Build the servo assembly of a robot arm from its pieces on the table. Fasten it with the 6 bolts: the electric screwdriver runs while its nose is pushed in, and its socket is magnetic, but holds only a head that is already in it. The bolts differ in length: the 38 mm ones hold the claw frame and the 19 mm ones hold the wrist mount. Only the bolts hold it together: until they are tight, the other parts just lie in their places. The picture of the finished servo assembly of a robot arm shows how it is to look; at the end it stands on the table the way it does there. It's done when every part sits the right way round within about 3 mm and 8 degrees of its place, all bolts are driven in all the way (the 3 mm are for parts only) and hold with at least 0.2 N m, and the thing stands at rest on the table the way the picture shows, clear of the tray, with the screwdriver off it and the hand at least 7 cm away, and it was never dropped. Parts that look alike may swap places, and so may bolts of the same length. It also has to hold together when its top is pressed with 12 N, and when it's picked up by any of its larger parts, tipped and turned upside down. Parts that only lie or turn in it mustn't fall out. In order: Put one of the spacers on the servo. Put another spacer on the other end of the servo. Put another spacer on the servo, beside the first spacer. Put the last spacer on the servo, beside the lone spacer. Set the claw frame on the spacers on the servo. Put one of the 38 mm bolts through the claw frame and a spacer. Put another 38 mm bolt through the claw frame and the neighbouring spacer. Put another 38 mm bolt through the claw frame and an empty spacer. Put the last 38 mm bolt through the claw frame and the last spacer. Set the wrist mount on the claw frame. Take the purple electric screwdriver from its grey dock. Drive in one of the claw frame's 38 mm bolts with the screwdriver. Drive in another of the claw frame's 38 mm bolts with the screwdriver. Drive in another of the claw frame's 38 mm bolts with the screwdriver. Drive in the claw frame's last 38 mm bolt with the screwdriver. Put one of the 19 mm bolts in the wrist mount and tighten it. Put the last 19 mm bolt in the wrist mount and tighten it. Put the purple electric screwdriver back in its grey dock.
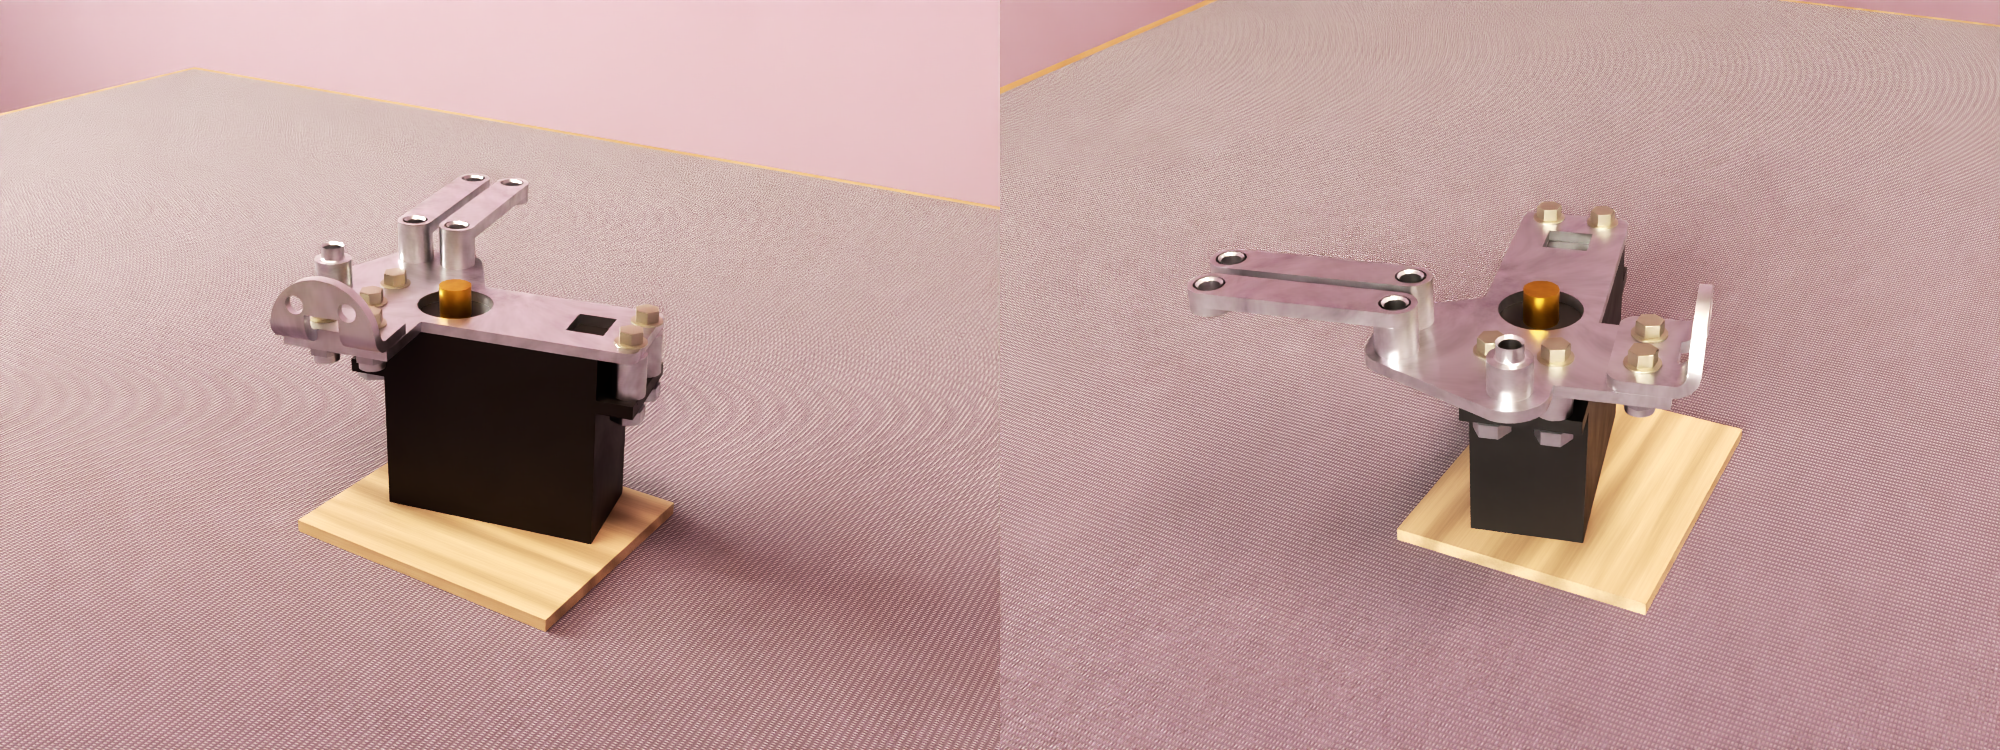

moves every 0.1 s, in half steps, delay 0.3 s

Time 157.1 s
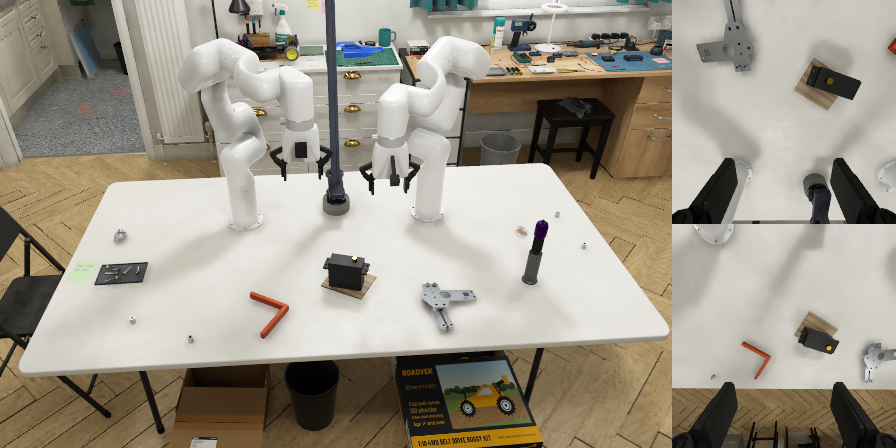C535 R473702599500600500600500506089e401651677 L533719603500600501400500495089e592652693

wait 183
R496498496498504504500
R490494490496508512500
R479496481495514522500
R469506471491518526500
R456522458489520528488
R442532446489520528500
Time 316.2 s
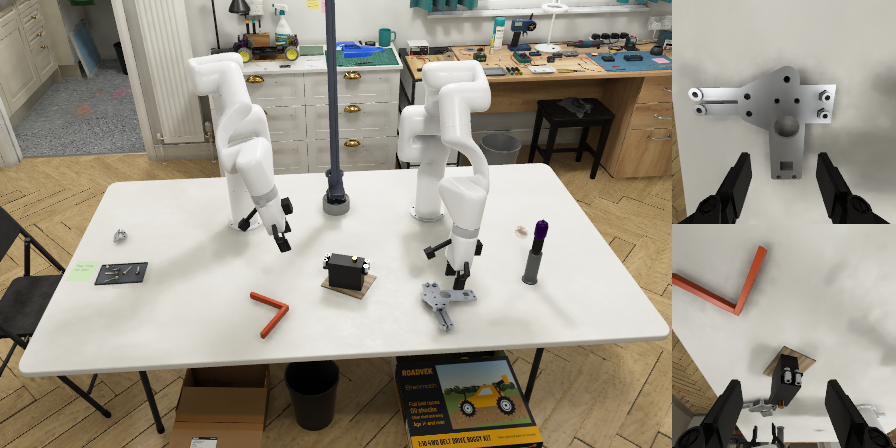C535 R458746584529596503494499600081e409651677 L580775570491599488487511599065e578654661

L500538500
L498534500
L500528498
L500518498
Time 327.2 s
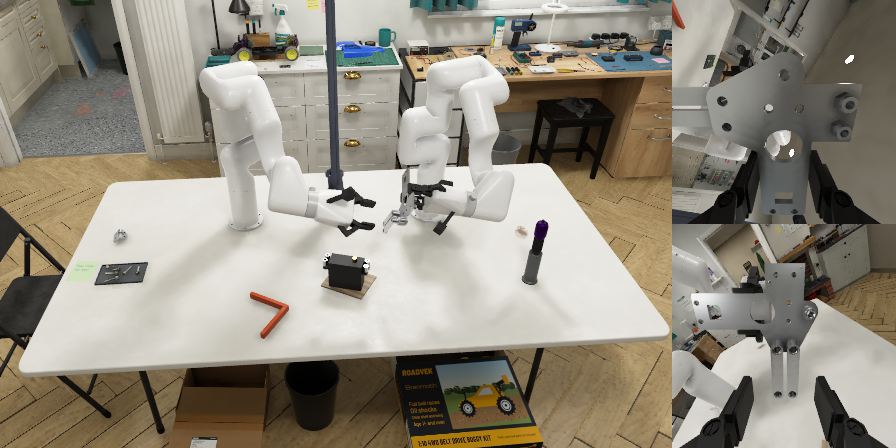C535 R520725584596526505491548413062e422652661 L545711588403474495525416452048e585653664

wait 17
R514504499
R534510499500498502500
R546514502
R544514502
R538514505
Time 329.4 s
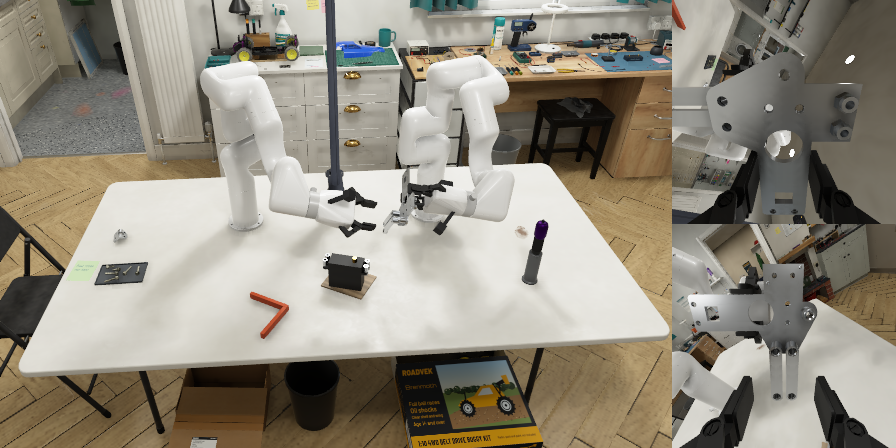C535 R524727584596527506492548413062e424653660 L545711588403474495525416451048e585653664

R532510503498500500500
R522504501
R510504502500500500500
R504502500
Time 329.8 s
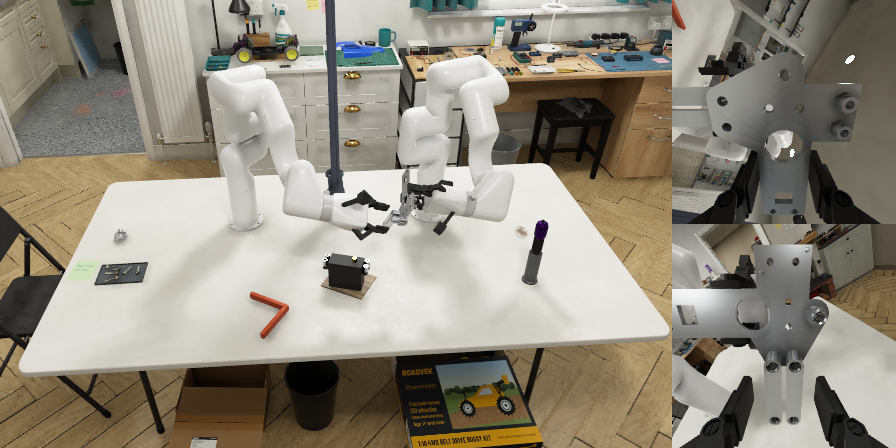C535 R532729584596527506492547412062e429654658 L545711588403474495525416452048e585653664

hold
hold
R500500500500500500466
hold
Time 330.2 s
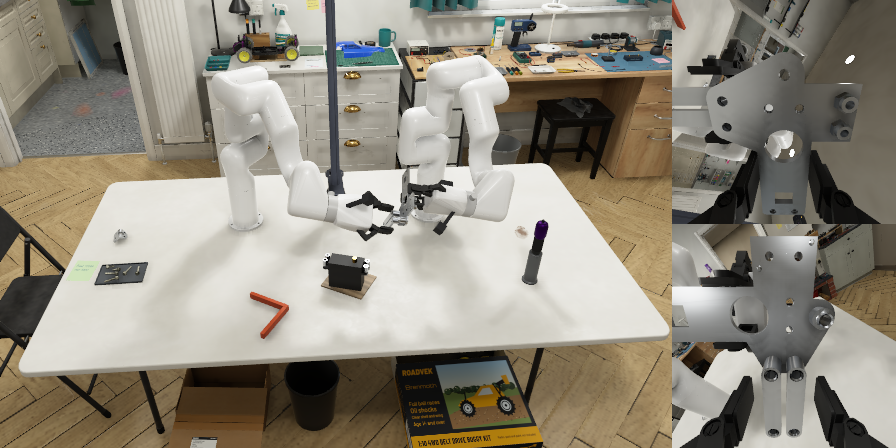C535 R533730584596527506492548412062e430655657 L545711588403474495525416452048e585653664

hold
hold
hold
hold
hold
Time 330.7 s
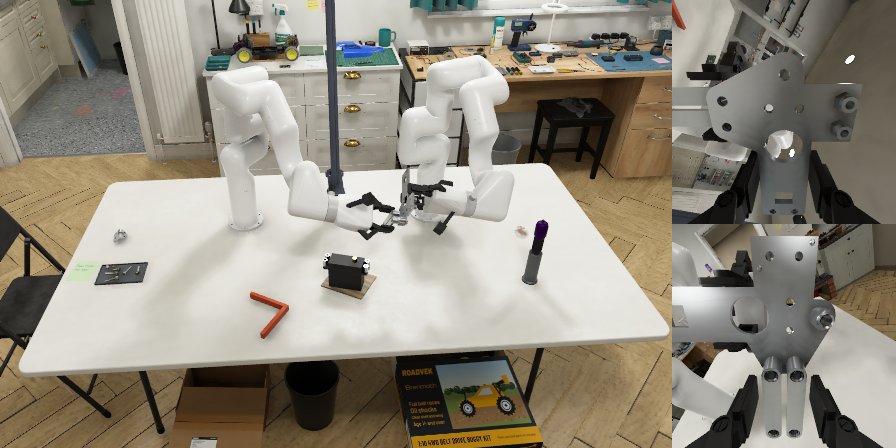C535 R533730584596527506492548412044e430655657 L545711588403474495525416452048e585653664

hold
hold
hold
hold
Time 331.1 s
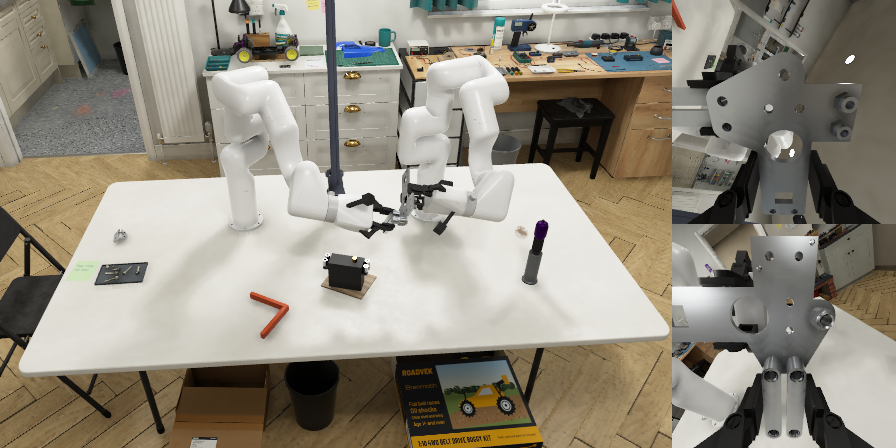C535 R533730584596527506492548412039e430655657 L545711588403474495525416451048e585653664

hold
hold
hold
L500500500500500500517
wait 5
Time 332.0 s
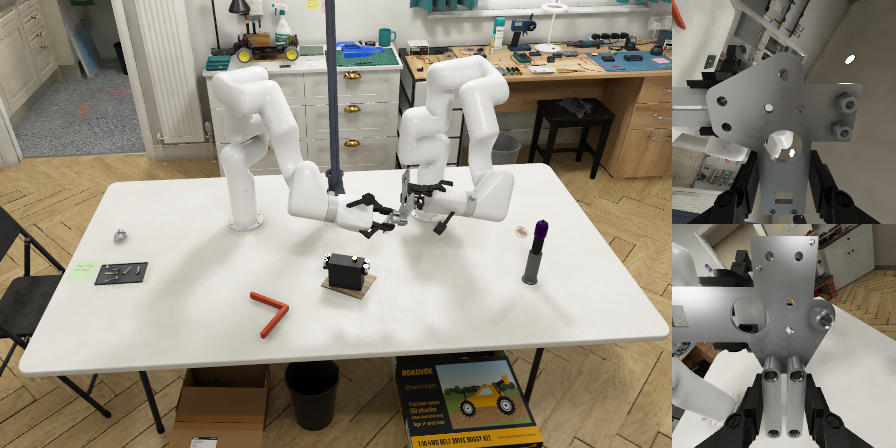C535 R533730584596528506492548413039e431655657 L545710588403474495525416451057e585653664

L512502502
L534508501
L556514500
L566518500
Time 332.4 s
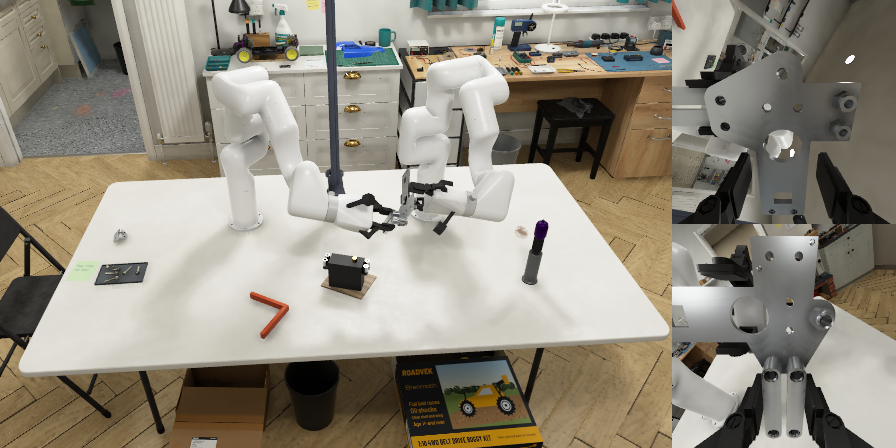C535 R533730584596528506492548413039e431655657 L546711589403474495525416451066e585653664

L568518502
L564516504
L546510504
hold
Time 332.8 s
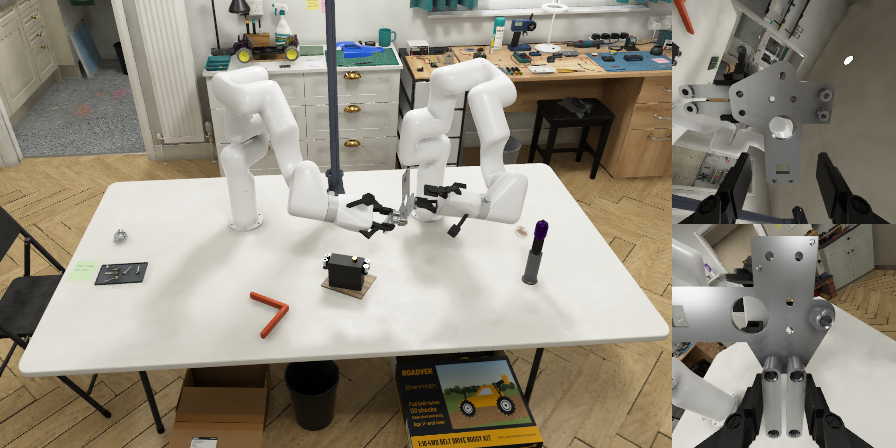C535 R533730584596528506492548412039e430655657 L559714589403474494525416452066e589656658

L504502500
hold
hold
hold
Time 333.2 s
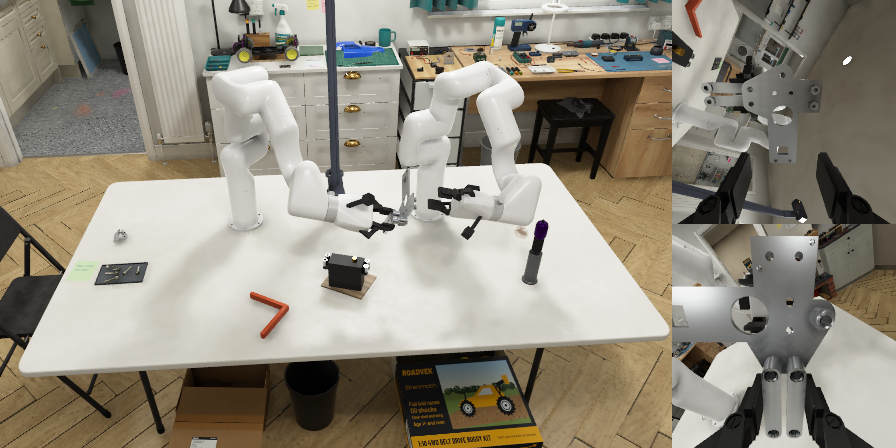C535 R533730584596528506492548413039e431655657 L565716589403474495525416451066e591657656

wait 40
R498500498494498502500
R498502496486496508500
R498502496478494513500 L498498500496500496500
R496504496473492517500 L496496500488498490500
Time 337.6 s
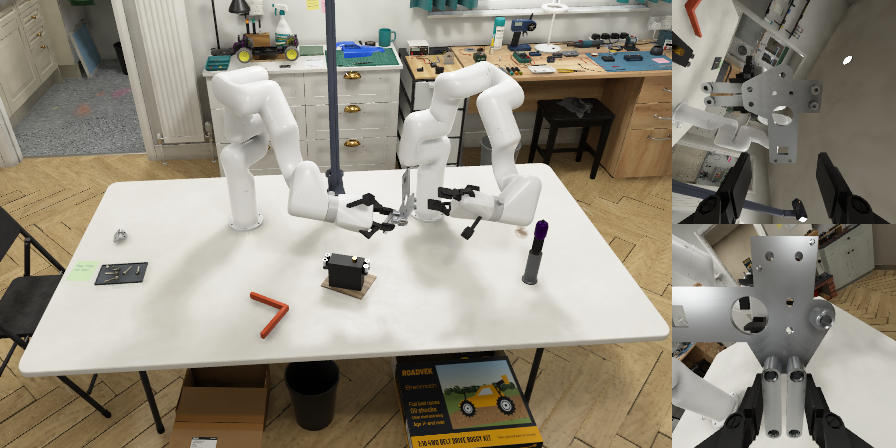C535 R533730584596529506492546412039e431655657 L565715589403474495525416452066e591657655

R494506494471490521500 L496494500479496483500
R492506490471488521500 L496498500473494479500
R492506490471486521500 L496498500471496477504
R488508490471484521500 L496502500471498475500
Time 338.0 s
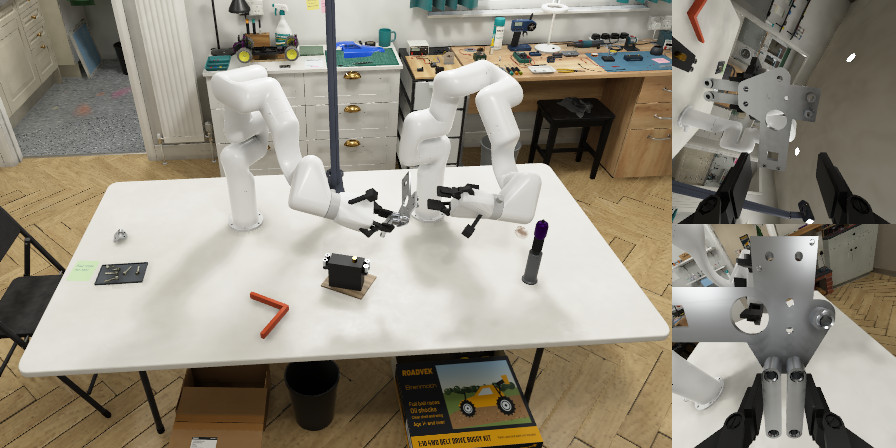C535 R532731583591541505493528404039e430654658 L564715589402480495520411459066e590656658

R488506490473484521500 L496504500471498475500
R486510489475484521500 L494506500471498475500
R484514487475482519500 L492508500471500475500
R483514485475482519500 L494508500471502475500
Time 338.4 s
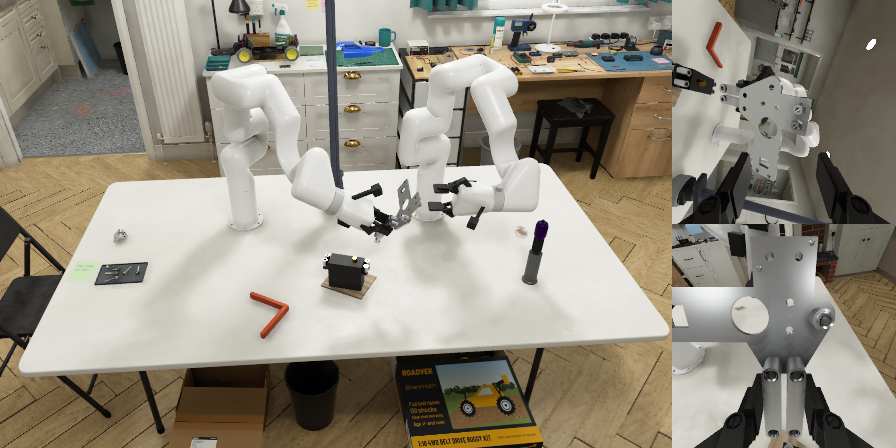C535 R530732581582556505502507400039e430654659 L564715589400496495504402480070e587653665

R483514483477480521500 L494514500473504475500
R483514485477478521500e516504499 L494514498471504475500
R481514483477478521500 L492516498471506475504
R481516483479478521500 L492514500471506475500
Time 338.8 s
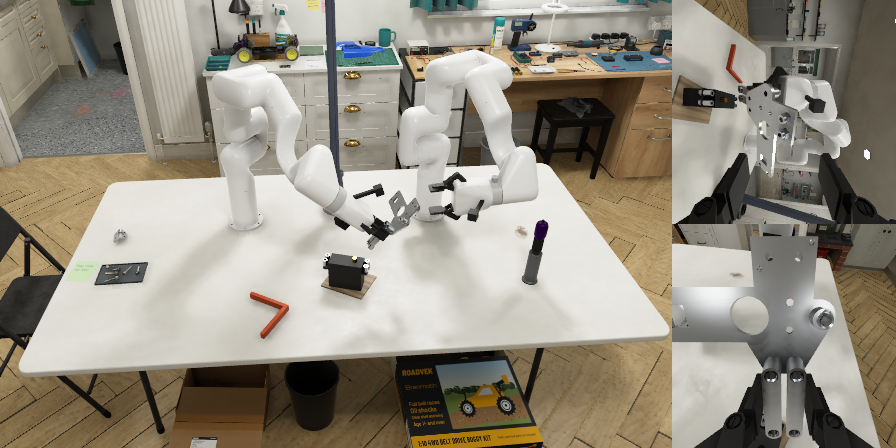C535 R527736578572569504516489402039e431654658 L562717589401513496487401501070e585652672

R481518481481478521500 L490516500473508475505
R483518483481476521500 L492516500473508475500
R483518485481474521500 L492516498473510475500
R486518489485474521500 L494518498473512475500
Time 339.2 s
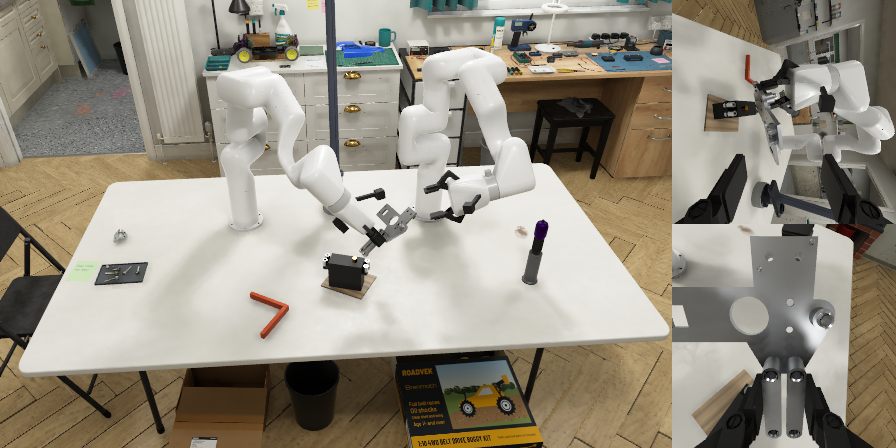C535 R523739575559580503535478409039e434655658 L560720589405530496470407523076e582651677

R486516487485474521500 L492522500473514475503
R485516485487474520500 L492520500475512477500
R485516485487472520500 L492520502475514477500
R485516485487472520500 L494520502475516475500
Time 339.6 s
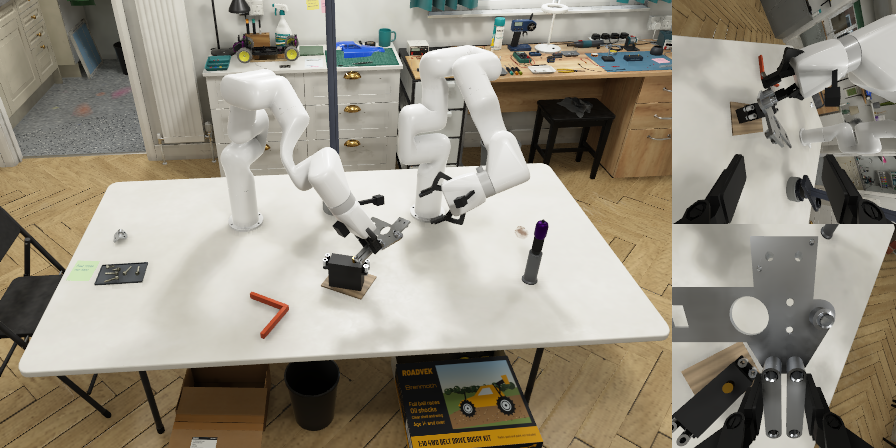C535 R520744572545589502556474421039e438657656 L559724589411546496458421544079e581650682

R486514487489472520500 L494520500477516475500
R488514490491472522500 L492522500479518477500
R488516490491472522500 L492524500479518477504
R488516494493472522500 L492522500477520475500
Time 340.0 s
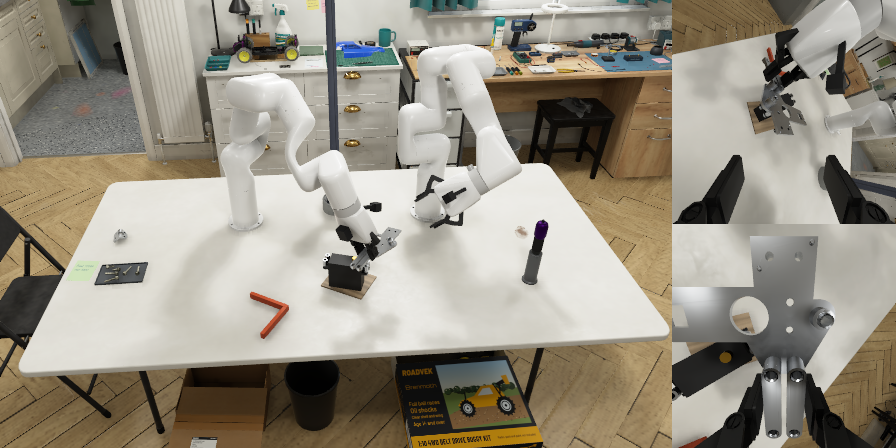C535 R516747569530595501575477438039e442659654 L557729589420560496451439562078e579650686

R488516494495470522500 L496520498477520475500
R492516492497470522500 L494522500481522477500
R494518494497472520500 L494522500483522477500
R494516494499476518500 L494520498481524475497
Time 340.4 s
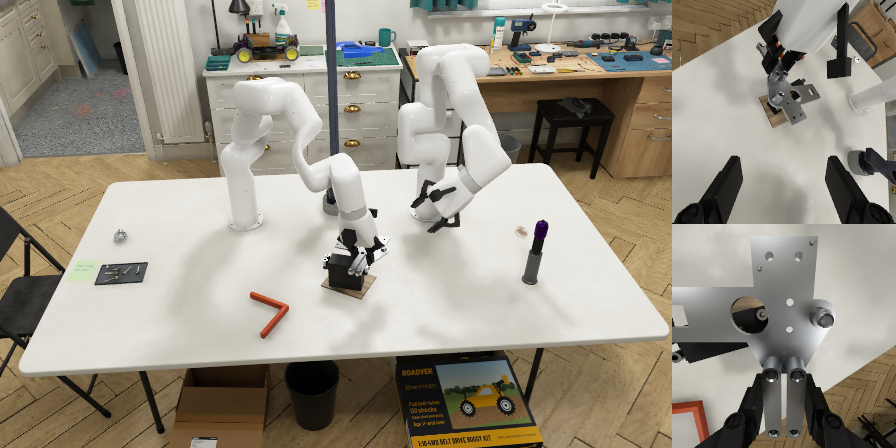C535 R514751567514599500590488457039e446662652 L556734589431572497453458578082e578651689

R498508496498482512500 L496518496483524475500
R498504500500492506500 L494518498485524477507
L494518498485524477500
R500498500 L496518498485526477500
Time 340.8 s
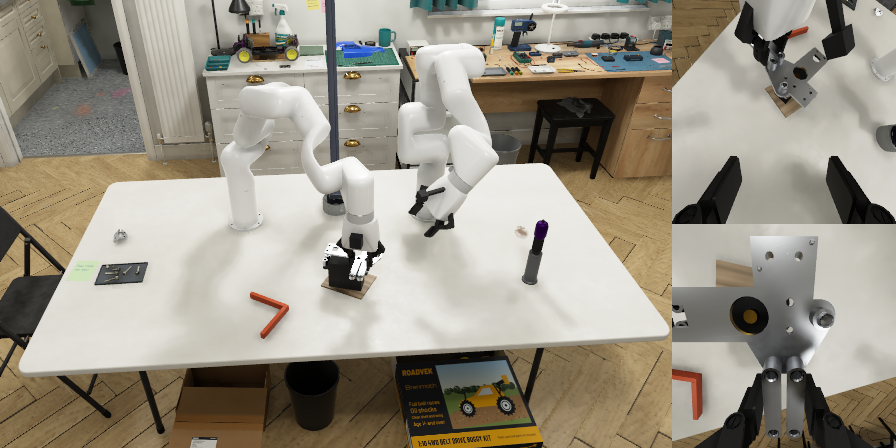C535 R513755566500600499597500474039e451665649 L554738589444583498462477590079e577651690

L498518500487526476500
L500518502489526478500
L498518502491526478500
L500518500491524480500
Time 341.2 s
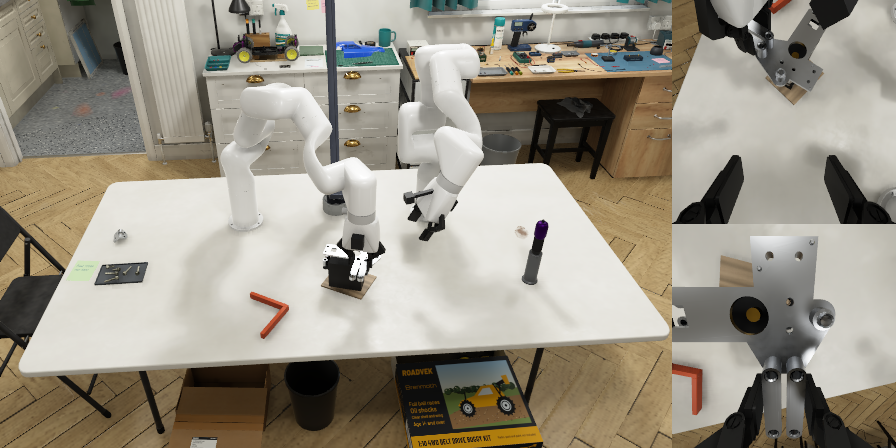C535 R513754566500600499597500475039e451666650 L554742589459591498478492597079e576651691

L498514500493518486500
hold
hold
hold
